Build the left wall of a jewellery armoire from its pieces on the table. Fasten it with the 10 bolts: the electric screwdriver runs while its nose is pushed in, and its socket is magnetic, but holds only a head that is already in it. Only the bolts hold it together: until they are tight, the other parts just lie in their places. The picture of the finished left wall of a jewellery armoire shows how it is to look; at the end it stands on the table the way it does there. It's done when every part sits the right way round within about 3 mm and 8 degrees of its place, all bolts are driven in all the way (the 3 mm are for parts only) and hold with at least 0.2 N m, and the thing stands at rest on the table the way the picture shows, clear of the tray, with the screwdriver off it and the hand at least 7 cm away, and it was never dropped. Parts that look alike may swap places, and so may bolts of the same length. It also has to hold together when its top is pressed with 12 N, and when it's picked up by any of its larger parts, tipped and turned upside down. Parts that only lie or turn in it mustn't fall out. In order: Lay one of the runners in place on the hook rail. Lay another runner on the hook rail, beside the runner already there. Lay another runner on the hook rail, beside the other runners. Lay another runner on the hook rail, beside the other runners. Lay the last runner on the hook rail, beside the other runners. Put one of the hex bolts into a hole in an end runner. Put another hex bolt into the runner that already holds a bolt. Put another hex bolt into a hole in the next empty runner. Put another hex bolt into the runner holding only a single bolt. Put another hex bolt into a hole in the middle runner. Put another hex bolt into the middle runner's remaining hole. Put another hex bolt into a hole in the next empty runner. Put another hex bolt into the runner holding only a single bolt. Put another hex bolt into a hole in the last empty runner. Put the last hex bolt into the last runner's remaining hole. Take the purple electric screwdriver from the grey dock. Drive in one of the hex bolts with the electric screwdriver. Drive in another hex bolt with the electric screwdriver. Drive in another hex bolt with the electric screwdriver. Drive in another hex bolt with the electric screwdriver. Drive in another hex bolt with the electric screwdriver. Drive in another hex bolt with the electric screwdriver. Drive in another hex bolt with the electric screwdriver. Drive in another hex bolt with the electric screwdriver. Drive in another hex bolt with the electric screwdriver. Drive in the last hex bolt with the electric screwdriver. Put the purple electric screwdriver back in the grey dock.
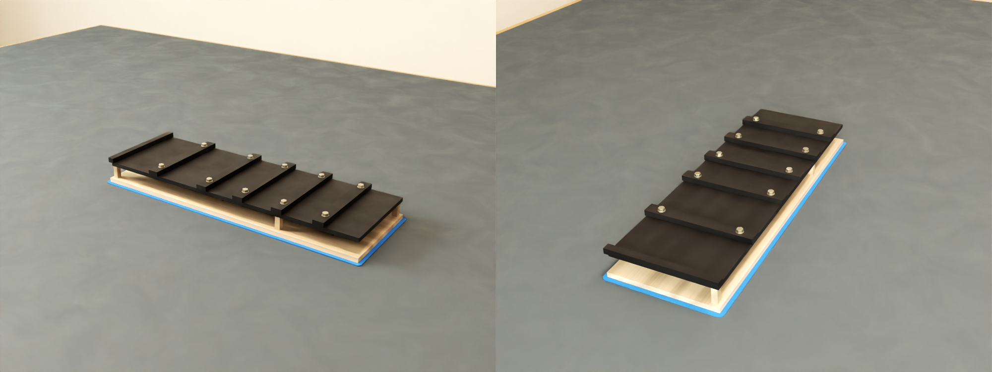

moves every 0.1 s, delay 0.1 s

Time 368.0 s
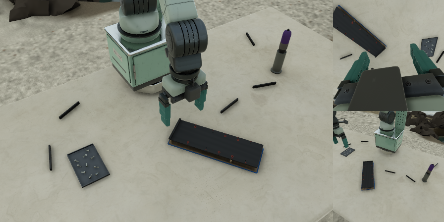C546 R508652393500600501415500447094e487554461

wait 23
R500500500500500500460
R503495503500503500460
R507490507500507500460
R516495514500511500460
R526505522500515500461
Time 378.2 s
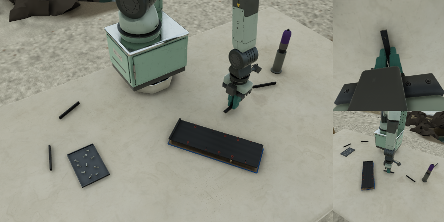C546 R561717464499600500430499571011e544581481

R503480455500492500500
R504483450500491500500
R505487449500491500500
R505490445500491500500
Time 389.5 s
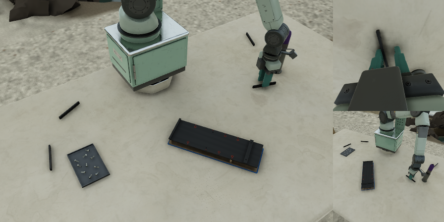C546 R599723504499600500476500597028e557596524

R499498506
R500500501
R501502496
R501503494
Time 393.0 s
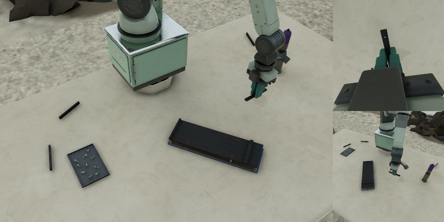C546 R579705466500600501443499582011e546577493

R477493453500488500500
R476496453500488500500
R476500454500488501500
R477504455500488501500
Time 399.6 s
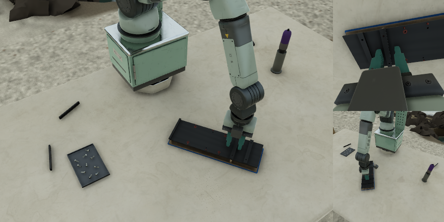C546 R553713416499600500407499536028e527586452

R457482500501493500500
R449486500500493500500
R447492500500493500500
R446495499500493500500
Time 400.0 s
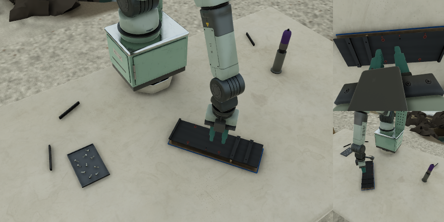C546 R533705416500600500404500526028e512574449

R446496500500493500500
R446496499500493500500
R443498499500493501500
R444499500501493501500
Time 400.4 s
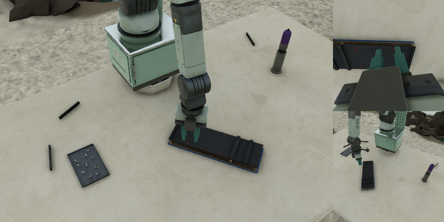C546 R513704415500600500402500517028e500571446

R442499501501493500500
R444499501500493500500
R443500500500493500500
R443502500500493500500
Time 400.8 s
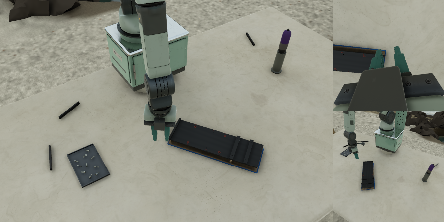C546 R486703415500600501400500506028e478568443

R443503500500493500500
R444505501500493501500
R445506501500493501500
R445506501500493500500
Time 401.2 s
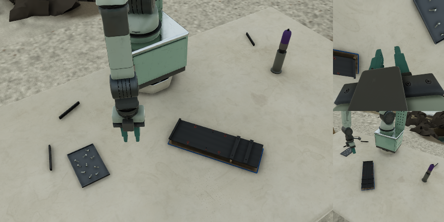C546 R466704416500600501400500496028e464569443

R445506501500493500500
R445507501500493500500
R448509500500493500500
R450511501500493501500
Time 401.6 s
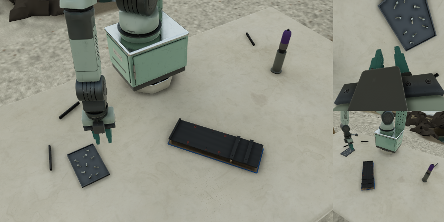C546 R440708416500600501401501485028e440574446

R455510501500493501500
R463508500500493500500
R473506499500494500500
R483506499500496500500
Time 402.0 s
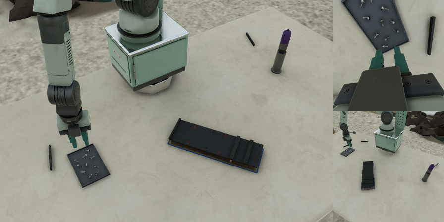C546 R424711416500600501403500476028e430578448

R492504499
hold
R500500499
hold
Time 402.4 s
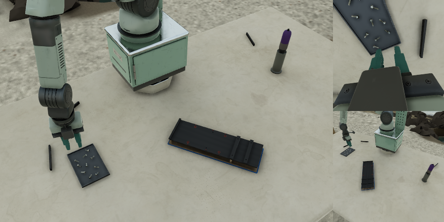C546 R419713416500600501404501472028e427580449

hold
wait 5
R498500500
R492501497
R484502494
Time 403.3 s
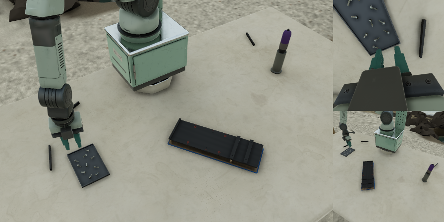C546 R419713416500600501404501472028e427580449

R475504493
R468506494
R464508494
R465510495
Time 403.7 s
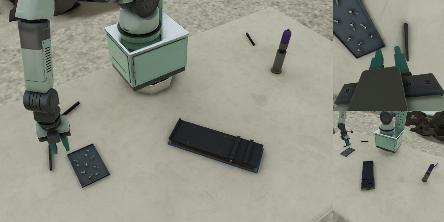C546 R407715413500600501404501472028e420585451

R472512496
R480514497
R491513498
R496509499
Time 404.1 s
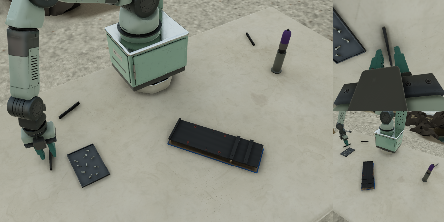C546 R397720411501600501404501472028e413592452

R497505498
R497504498
R496501498
R495499498
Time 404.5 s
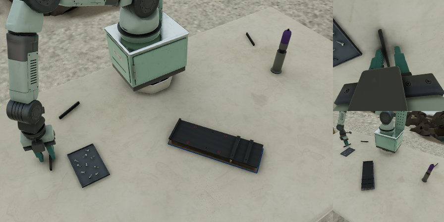C546 R396723411500600501404501472028e412595451

R494498498
R495499499
R499500500
R503502501
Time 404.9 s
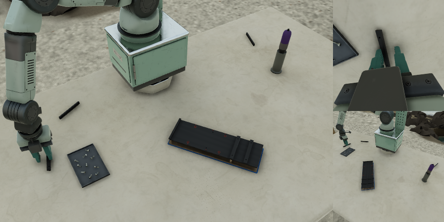C546 R393722410500600501404501472028e411596452

R505503501
R505504501
R503504501
R501503501
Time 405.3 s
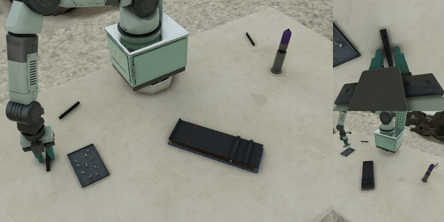C546 R395723410500600501404501472028e412596451

R501502500
hold
R500501500
R499501500500500500479
hold
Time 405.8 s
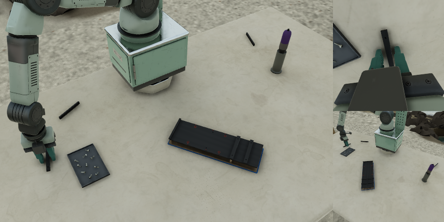C546 R396724410500600501404501472028e412597451

R500500500
hold
hold
hold
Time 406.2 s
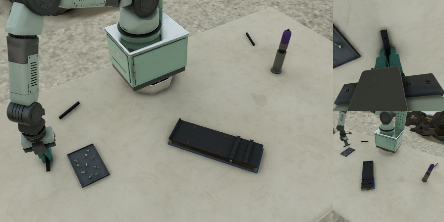C546 R395724410500600501404501472011e412597451

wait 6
R501497500
R504489500
R511482500
R523479502500502500500e513476502
R536479503500504500500
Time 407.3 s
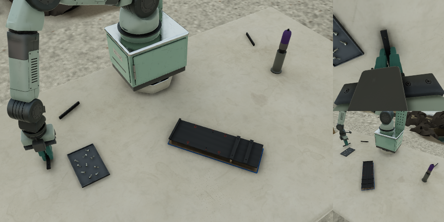C546 R398720410500600501404500472011e414593451

R545480503500505500500
R549483502500506500500
R550484504500506500500
R551486504500507500500
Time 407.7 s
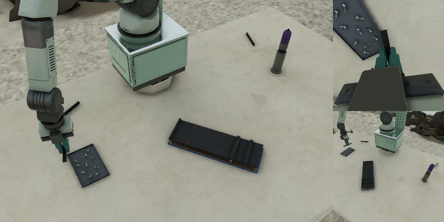C546 R415712412500600500402500479011e425582449

R551488504501507500500
R554490503501507499500
R552492503500506499500
R550493503500506500500
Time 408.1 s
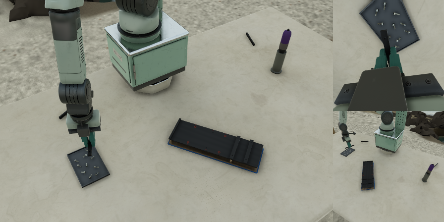C546 R437707413500600501401500489011e442573446

R551494503500506500500
R551495503500507500500
R554496503500507499500
R554495504500507500500
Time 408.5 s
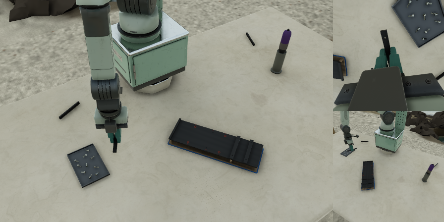C546 R461704415500600501400500500011e463569443

R554495505500506500500
R553497505500506500500
R553498504500506499500
R554499504500506499500
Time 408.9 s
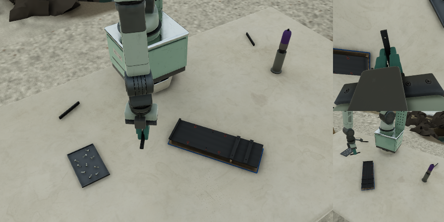C546 R481702416499600500400499508011e477567444

R554501505500507500500
R556502505500507500500
R554503503500506500500
R552504502500506499500
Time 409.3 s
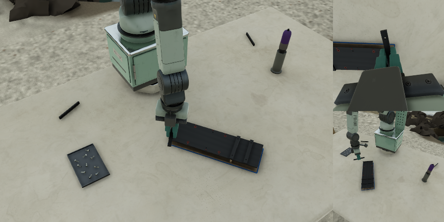C546 R504702418499600500402499518011e495568447

R554505502500507499500
R554507503500507500500
R551509504500506500500e534515507
R546512503500506500500
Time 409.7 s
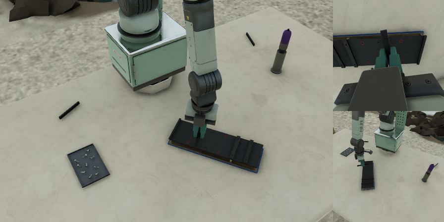C546 R529705420499600501404499529011e514574451

R538515501500507499500
R527518499500506499500
R515517499500505500500
R508513500
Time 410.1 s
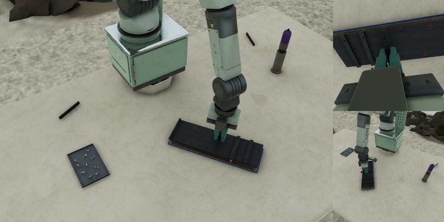C546 R543711420500600501407499536011e522580452

R502506500
R500502500
R500500500500501500500
hold
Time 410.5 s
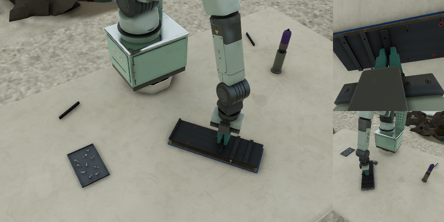C546 R545714420499600501408499539011e524583451

hold
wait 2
R499502500
R499506500
R499507500
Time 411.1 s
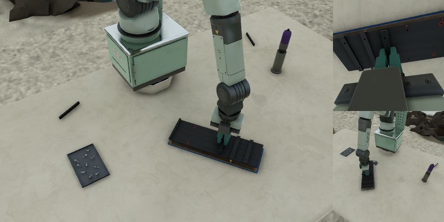C546 R544715420499600501408499540011e525584451

R500505500
R500504500
R500504500
R500503500
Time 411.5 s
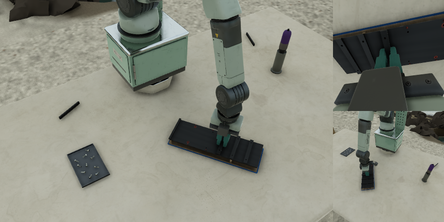C546 R544717420499600501408499540011e525585450

R500503500
hold
hold
hold
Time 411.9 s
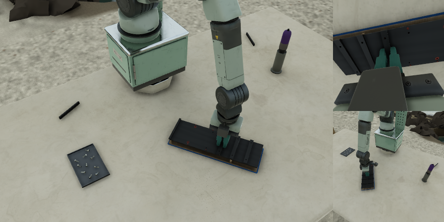C546 R544718420499600501408499540011e525586450

hold
hold
R500501500
hold
R501502501
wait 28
R500501500
R500500500499499500515
R500500500499499500511
R500500500500500500500
R500500500
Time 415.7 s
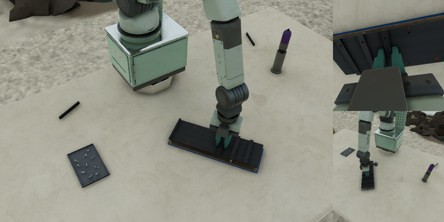C546 R544718420500600500408499539024e525586450

hold
R500498500
R499495500500500500506
R497490501
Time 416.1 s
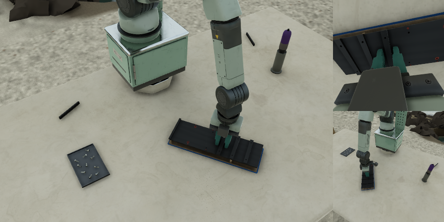C546 R544717420500600501408499539022e525586450

R493484501500501500500
R484481504
R472480509500502500500
R461484511500502500500
